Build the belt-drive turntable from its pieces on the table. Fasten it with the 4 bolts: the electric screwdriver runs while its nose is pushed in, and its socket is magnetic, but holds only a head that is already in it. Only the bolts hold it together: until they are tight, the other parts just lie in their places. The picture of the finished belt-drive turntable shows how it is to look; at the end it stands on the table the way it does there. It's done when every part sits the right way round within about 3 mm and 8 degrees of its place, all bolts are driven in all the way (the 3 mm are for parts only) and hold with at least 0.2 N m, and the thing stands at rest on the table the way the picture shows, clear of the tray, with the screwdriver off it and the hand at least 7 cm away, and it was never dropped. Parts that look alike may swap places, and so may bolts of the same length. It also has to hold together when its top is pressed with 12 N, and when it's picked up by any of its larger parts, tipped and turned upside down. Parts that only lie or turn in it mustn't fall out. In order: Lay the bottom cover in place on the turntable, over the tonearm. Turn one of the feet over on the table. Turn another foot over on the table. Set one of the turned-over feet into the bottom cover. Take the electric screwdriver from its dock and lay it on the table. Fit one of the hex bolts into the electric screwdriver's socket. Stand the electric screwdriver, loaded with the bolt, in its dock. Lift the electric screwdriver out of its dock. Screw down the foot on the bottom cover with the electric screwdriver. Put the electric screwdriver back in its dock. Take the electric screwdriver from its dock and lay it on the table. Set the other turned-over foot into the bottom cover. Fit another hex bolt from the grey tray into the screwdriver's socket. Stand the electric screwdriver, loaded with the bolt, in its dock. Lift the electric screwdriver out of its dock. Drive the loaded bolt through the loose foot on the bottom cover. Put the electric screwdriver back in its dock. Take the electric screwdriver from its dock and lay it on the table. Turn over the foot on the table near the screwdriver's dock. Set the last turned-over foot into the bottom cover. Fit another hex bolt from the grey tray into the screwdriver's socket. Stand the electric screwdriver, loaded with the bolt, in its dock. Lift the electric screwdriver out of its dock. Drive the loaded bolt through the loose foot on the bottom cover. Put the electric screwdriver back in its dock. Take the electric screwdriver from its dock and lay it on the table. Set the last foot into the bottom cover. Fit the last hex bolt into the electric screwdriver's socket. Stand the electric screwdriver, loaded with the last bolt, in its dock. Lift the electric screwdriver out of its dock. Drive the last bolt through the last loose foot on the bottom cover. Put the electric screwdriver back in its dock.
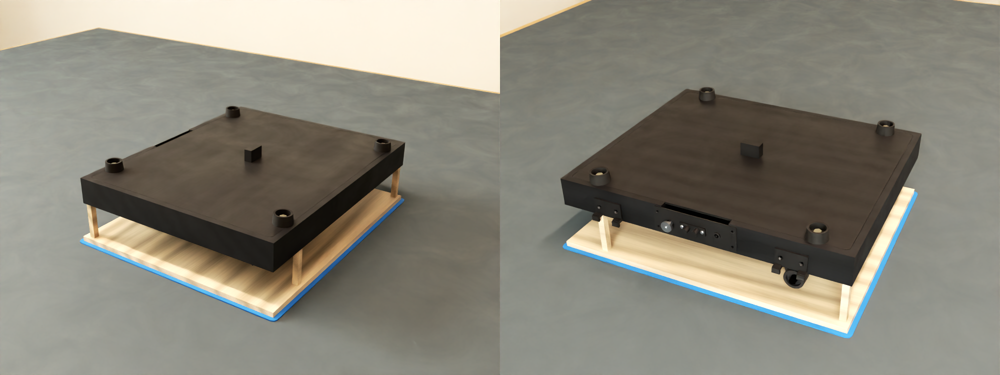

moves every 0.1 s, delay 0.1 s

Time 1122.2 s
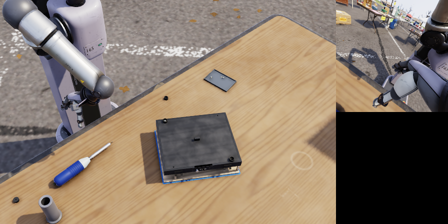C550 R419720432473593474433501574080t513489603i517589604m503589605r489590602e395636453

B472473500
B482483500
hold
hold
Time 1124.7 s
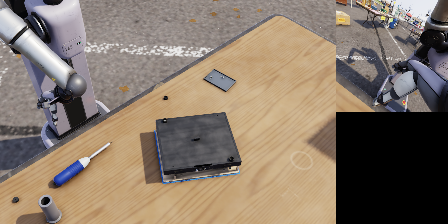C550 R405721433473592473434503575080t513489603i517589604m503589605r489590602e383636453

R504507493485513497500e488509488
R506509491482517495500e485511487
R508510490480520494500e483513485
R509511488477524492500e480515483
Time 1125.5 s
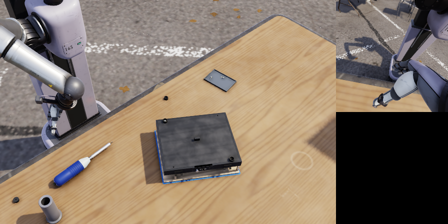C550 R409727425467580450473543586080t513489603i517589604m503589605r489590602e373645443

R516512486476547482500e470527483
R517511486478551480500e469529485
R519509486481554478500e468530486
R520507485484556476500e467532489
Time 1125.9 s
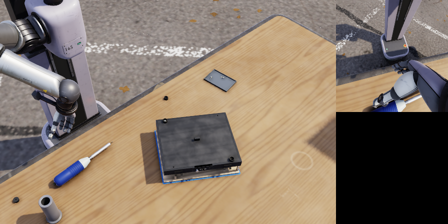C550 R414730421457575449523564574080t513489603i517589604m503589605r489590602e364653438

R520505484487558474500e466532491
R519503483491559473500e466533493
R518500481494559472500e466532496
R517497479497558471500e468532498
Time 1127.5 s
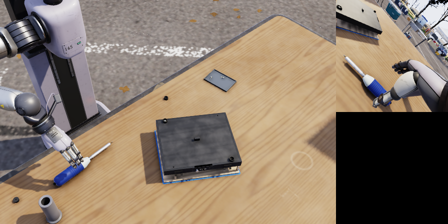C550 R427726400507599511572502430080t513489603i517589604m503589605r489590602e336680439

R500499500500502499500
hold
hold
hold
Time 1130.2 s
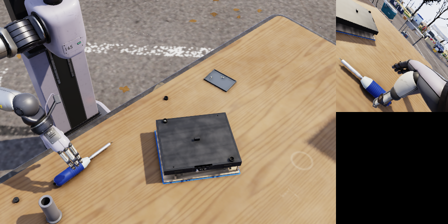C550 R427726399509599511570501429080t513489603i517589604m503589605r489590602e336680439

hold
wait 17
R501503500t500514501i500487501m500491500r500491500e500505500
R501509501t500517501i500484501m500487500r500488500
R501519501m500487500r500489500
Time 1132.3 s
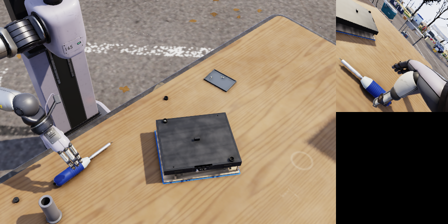C550 R427726399509599511570501429073t513497604i517581605m503584605r490585602e336681439

R501530501m500495500r500491500
R502538501t500502500r500495500
R502542501m500497500r500496500
R502541501
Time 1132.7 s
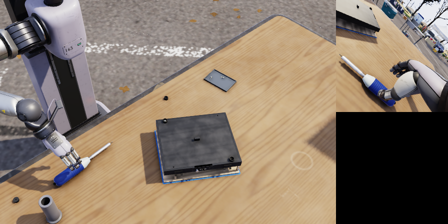C550 R428735399509599511570501429056t513506604i517573605m503576605r490574602e337683438

R501537501
R501530501
R500524501
R500517501
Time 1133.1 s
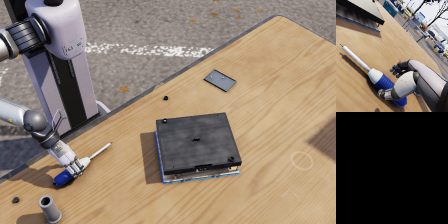C550 R428746399509599511570501429054t513506604i517573605m503573605r490573602e339683437

hold
hold
R501501501
Rt500506500i500494500m500495500r500495500
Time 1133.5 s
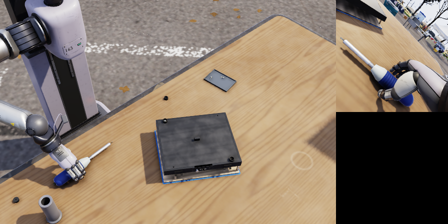C550 R428749399509599511570501429054t513506604i517573605m503573605r490573602e340684436

hold
Ri500494500m500495500r500495500
Rt500504500i500495500m500495500r500495500
Rt500501500i500499500m501500500
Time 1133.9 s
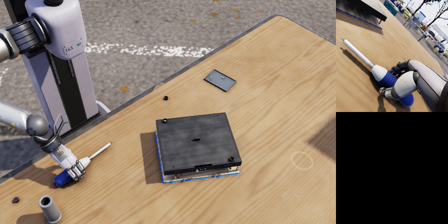C550 R428750400509599511570501429043t513512604i517566605m503568605r490568602e340684436

Rt500505500i500497500m500499500
Rt500512499i500494500m500497500
Rt501517497i500491499m500495499
Rt501515497i500491499m500494499r500495500
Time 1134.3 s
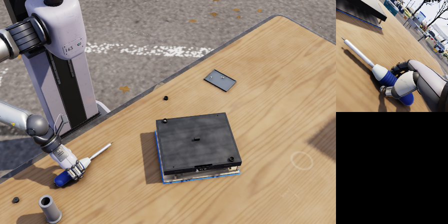C550 R428750400509599511570501429033t513518604i517563605m503565605r490565602e340684436

Rt501511498i500492499r500493500
Rt501513497i500489498m500495499r500497499
Rt501515497r500497499
Rt501516496
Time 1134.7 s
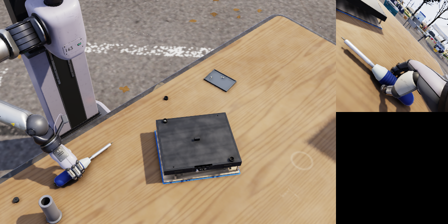C550 R428750400509599511570501429031t513518604i518562605m503562605r489562602e340684436

Rr500498500
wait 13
Rm500497500
hold
hold
hold
hold
hold
hold
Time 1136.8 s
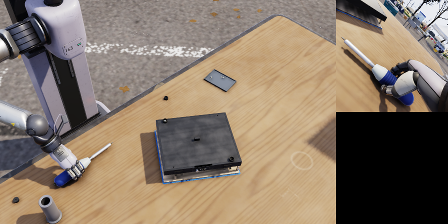C550 R428750400509599511570501429031t513518604i518562605m503563605r489563603e340684436

hold
hold
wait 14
Ri499490498m500496499
hold
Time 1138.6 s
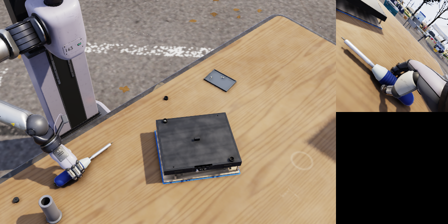C550 R428750400509599511570501429031t513518604i517562605m503562605r489563603e340684436

hold
hold
Rr501497499
hold
hold
Rr500498500
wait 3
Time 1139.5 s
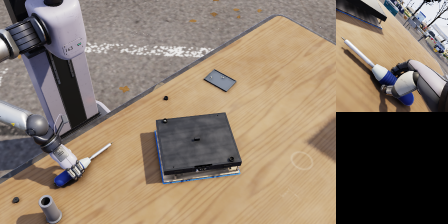C550 R428750400509599511570501429031t513518604i517562605m503562605r490563603e340684436

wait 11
Ri500490498
hold
hold
hold
R500499501
R500493501
R500485500
R500471500
R501457499498501501500
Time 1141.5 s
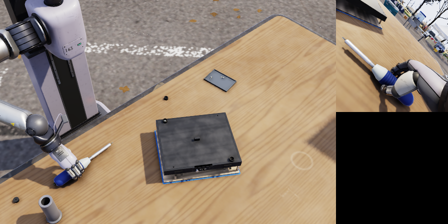C550 R428748399509599511570501429031t513518604i517562605m503562605r490562603e339683437

R501443500496501504500
R501433499493501508500
R500429498490501513500e506479499
R500429497486501516500
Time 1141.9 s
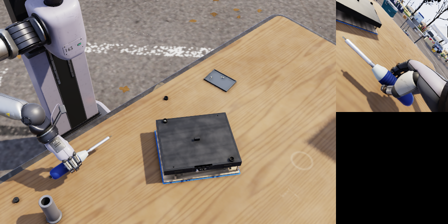C550 R428732399505600507569501428031t513518604i517562605m503562605r490562603e339679438

R501433497484501519500
R502437496483501520500
R502443495482501520500
R501449494482501520500
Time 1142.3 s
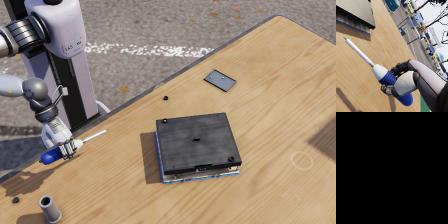C550 R427712397486599491568503427031t513518604i517562605m503562605r490562603e345669437

R500457493482501521500
R499464491482501521500
R498470490482502521500
R497473488482501520500m500497499
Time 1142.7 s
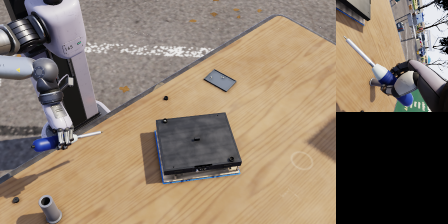C550 R427700393466590473567503426031t514518604i517562605m503562605r490562603e352660437

R497476488482501520500
R498477487482501520500
R498478488482501521500t499516496
R498478487482502521500
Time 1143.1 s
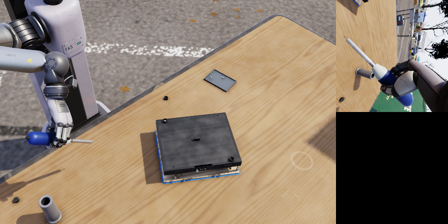C550 R425692389448575458565503424031t514518604i517562605m503562605r490562603e359654439

R497480484482502521500
R496482480482501520500e520492502
R494486473482501520500
R492491468483501520500
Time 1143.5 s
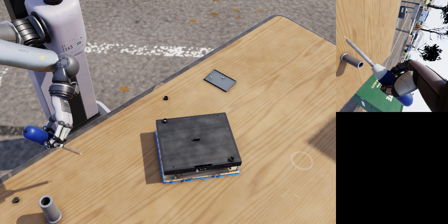C550 R424686383434553447563502423031t514518604i517562605m503562605r490562603e365650440

R491495463484501518500
R491498462485501517500
R491500463487501514500
R491501467489500512500
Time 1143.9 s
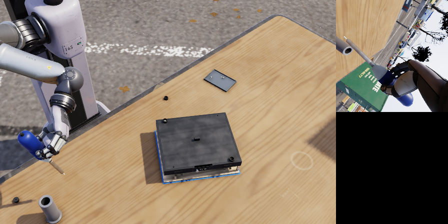C550 R421684372425530441562501422031t514518604i517562605m503562605r490562603e370651439

R492501473492500510500e508509494
R494500479493500508500t498515496
R496500486
R498499493
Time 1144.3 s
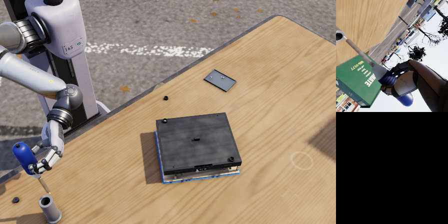C550 R419685363422517439562501421031t514518604i517562605m503562605r490562603e373653437

hold
hold
hold
hold
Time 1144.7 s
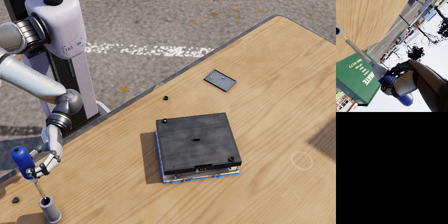C550 R419685361422515439562500421031t513518604i517562605m503562605r490562603e373654437

hold
hold
hold
hold
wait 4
